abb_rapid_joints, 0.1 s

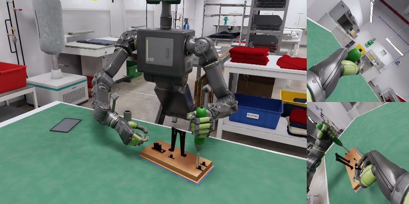R joints 54 4 -62 51 113 -51 8, 503 158 86, -60 73 -34, 80 56 -20, 5, tips 18 33 106, 18 62 108, 6 43 74, -10 40 66, -21 39 59. L joints 7 31 -2 102 -28 -16 143, 596 342 222, 85 -52 7, -51 -85 -12, 0, tips 35 -63 103, 20 -36 69, 6 -35 69, -9 -31 65, -22 -30 63. Torso joints 390. Base. Camera 1270 567 562, -83 -42 -36, -46 89 1
T_ROB_R: MoveAbsJ [53.6,4.0,-61.8,50.5,112.7,-50.7,8.0], vmax, fine, tool0;
T_ROB_R: g_MoveTo 4.7;
T_ROB_R: Set_thumb [17.6,32.8,106.5];
T_ROB_R: Set_index [17.9,61.6,108.0];
T_ROB_R: Set_middle [6.2,43.2,74.3];
T_ROB_R: Set_ring [-9.9,40.3,66.2];
T_ROB_R: Set_little [-21.2,39.3,59.3];
T_ROB_L: MoveAbsJ [6.6,30.6,-1.7,101.9,-27.6,-15.7,143.0], vmax, fine, tool0;
T_ROB_L: g_MoveTo 0.0;
T_ROB_L: Set_thumb [35.4,-63.2,102.8];
T_ROB_L: Set_index [19.8,-36.0,69.5];
T_ROB_L: Set_middle [5.7,-34.6,69.2];
T_ROB_L: Set_ring [-8.9,-30.9,64.8];
T_ROB_L: Set_little [-21.6,-29.7,63.0];
Set_torso [389.9];
Set_base [0.0,0.0,0.0];

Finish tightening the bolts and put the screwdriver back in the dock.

T_ROB_R: MoveAbsJ [53.5,4.0,-61.8,50.5,112.7,-50.7,8.0], vmax, fine, tool0;
T_ROB_R: g_MoveTo 4.0;
T_ROB_R: Set_thumb [17.7,33.0,106.9];
T_ROB_R: Set_index [17.8,61.4,107.8];
T_ROB_R: Set_middle [6.2,43.4,74.6];
T_ROB_R: Set_ring [-9.9,40.3,66.0];
T_ROB_R: Set_little [-21.0,39.3,59.3];
T_ROB_L: MoveAbsJ [7.1,32.5,-2.7,103.0,-26.1,-17.6,142.8], vmax, fine, tool0;
T_ROB_L: Set_thumb [34.3,-65.5,101.2];
T_ROB_L: Set_index [20.5,-43.2,54.8];
T_ROB_L: Set_middle [4.7,-46.6,59.2];
T_ROB_L: Set_ring [-11.1,-43.0,54.0];
T_ROB_L: Set_little [-21.8,-39.2,48.3];
Set_base [0.0,-0.1,0.0];
